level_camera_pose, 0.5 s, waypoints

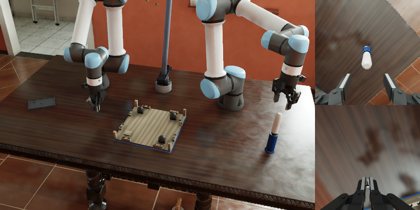R -316 982 1432, -3 100 2, 62 1 79, 6. L 550 791 1195, -2 100 -1, 45 0 -89, 63. Camera 1075, 0 56 83, 100 -1 0
R421745608497600502562501579006 L638698549498600499545500411063

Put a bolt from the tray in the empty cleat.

R443748598524597490541500591000
